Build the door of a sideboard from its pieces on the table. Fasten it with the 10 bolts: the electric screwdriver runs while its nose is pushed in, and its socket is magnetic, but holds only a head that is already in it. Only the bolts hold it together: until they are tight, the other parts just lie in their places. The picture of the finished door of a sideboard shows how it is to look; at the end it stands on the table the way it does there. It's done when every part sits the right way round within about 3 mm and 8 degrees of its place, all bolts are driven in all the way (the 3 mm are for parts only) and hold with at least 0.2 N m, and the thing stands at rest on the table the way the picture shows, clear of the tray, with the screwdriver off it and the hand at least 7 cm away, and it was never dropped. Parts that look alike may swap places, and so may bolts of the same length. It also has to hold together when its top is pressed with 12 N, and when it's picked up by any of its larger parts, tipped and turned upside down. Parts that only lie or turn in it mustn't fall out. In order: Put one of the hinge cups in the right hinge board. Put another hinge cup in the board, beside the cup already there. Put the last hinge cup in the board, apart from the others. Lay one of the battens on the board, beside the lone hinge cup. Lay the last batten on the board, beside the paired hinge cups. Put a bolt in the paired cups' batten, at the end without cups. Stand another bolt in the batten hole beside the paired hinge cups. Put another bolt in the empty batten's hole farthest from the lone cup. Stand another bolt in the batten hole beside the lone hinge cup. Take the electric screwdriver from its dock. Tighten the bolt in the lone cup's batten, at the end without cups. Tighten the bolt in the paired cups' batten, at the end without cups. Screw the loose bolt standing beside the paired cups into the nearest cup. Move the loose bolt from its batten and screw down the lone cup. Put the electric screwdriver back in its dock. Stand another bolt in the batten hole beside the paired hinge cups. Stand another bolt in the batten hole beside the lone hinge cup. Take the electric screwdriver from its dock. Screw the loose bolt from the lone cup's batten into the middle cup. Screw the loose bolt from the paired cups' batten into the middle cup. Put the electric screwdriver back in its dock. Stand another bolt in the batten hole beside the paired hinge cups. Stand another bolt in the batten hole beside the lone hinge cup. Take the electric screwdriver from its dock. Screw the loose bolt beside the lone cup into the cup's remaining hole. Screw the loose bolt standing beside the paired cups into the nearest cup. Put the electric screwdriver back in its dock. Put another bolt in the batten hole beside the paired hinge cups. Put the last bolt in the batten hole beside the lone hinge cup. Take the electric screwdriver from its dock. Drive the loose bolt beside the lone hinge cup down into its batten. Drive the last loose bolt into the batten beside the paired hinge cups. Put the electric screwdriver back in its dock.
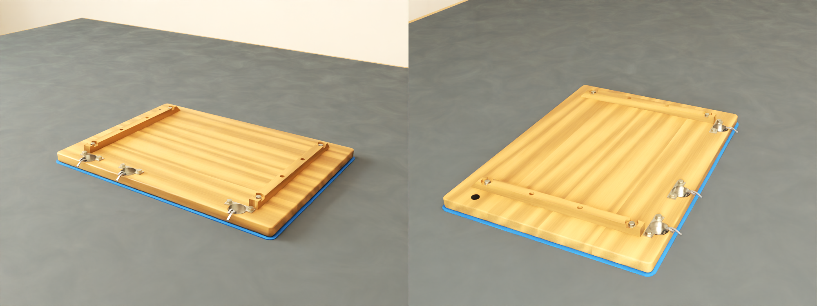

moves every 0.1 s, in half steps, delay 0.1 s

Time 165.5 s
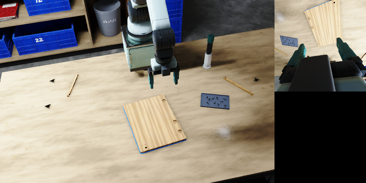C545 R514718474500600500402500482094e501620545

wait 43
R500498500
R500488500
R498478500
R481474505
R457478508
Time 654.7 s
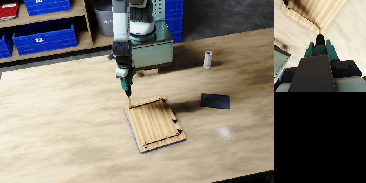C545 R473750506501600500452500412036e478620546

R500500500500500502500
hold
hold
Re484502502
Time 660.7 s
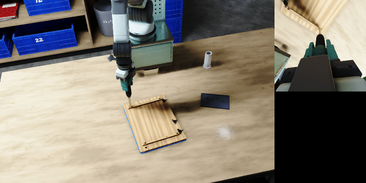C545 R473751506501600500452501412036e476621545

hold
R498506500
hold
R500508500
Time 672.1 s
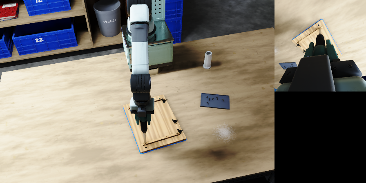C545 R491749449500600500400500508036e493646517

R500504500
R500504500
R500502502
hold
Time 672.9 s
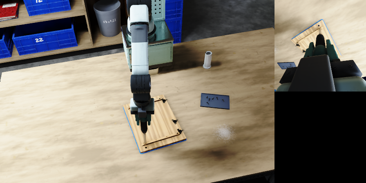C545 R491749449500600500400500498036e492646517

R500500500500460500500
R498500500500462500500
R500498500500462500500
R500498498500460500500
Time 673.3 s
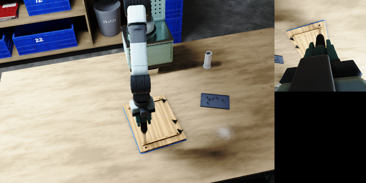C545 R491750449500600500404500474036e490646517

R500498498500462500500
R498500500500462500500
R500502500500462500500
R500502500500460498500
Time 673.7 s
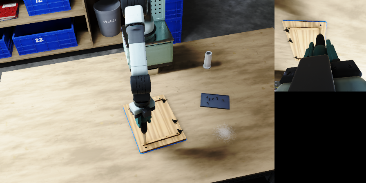C545 R491750449500600500417500444036e487646517

R500502500500460500500
R500502500500462500500
R500502500500460500500
R500500500500462498500
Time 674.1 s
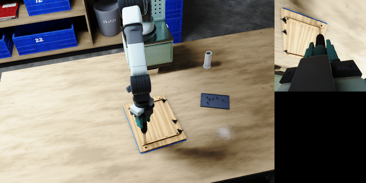C545 R491750448500600500434500425036e485647517

R500500500500462500500
R500500500500474500500
hold
R500502500500498500500
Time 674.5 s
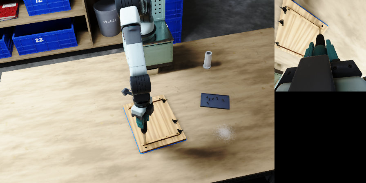C545 R491750448500600500452500412036e483647517

hold
hold
hold
hold
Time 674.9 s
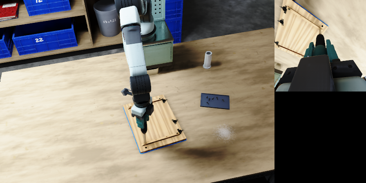C545 R491750448500600500452500412036e483647517

hold
hold
hold
hold
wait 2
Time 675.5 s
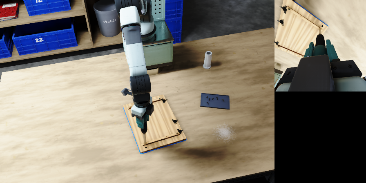C545 R491750448500600500452500412036e483647517

hold
hold
hold
hold
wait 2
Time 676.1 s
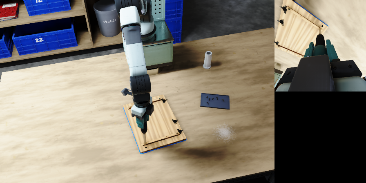C545 R491750448500600500452500412036e483647517

hold
hold
hold
hold
hold
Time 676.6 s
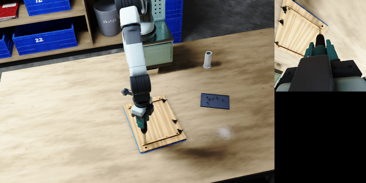C545 R491750448500600500452500412036e483647517

hold
hold
hold
hold
hold
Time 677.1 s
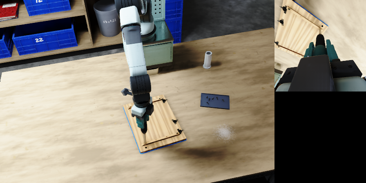C545 R491750448500600500452500412036e483647517

hold
hold
hold
hold
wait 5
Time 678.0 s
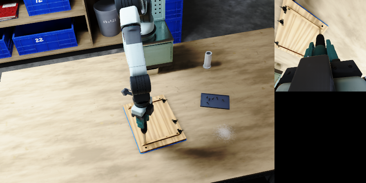C545 R491750448500600500452500412036e483647517

hold
hold
hold
hold
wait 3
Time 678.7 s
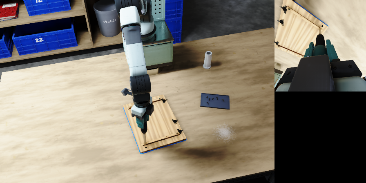C545 R491750448500600500452500412036e483647517

hold
hold
R500504500
R500506500
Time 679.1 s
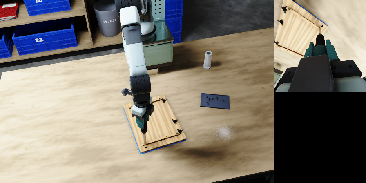C545 R491750448500600500452500412036e483647517

R500508500
R500508500
hold
R500508500
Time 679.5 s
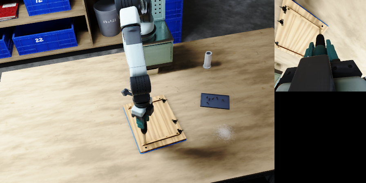C545 R491750448500600500452501412036e483647516

hold
R500508500
R500510500
hold
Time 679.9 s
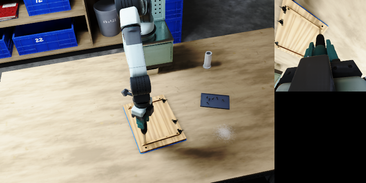C545 R491751448500600501452501412036e483648516

hold
hold
R500508500
R500510500
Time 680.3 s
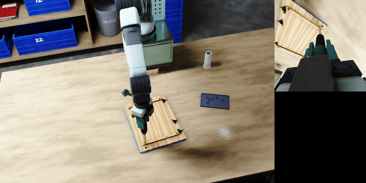C545 R491751448500600501452501412036e483648516

hold
hold
hold
R500510500
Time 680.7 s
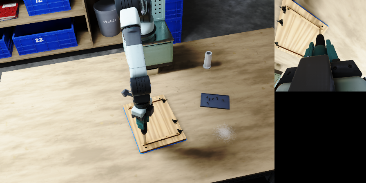C545 R491751448500600501452501412036e483648516

hold
hold
hold
hold
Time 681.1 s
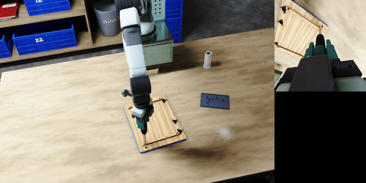C545 R491751448500600501452501412036e483648516

hold
R500510500
hold
hold
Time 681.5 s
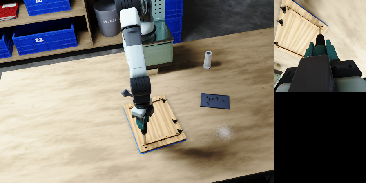C545 R491751448500600501452501412036e483648516

hold
hold
hold
hold
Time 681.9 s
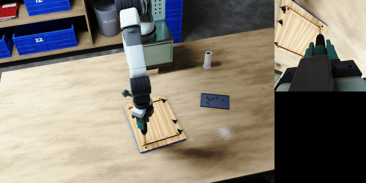C545 R491752448500600501452501412036e483648516

R500510500
hold
hold
hold
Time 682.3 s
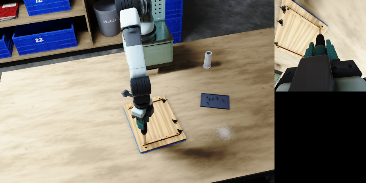C545 R491752448500600501452501412036e483648516

hold
hold
hold
hold
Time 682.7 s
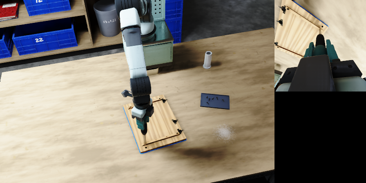C545 R491752448500600501452501412036e483649516

R500510500
hold
hold
hold
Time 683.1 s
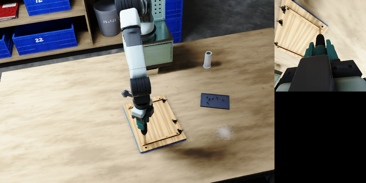C545 R491752448500600501452501412036e483649516

hold
hold
hold
hold
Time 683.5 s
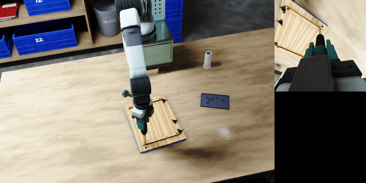C545 R491752448500600501452501412036e483649516

hold
hold
hold
hold
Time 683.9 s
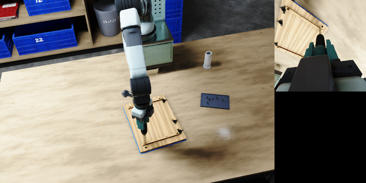C545 R491752448500600501452501412036e483649516

hold
hold
hold
hold
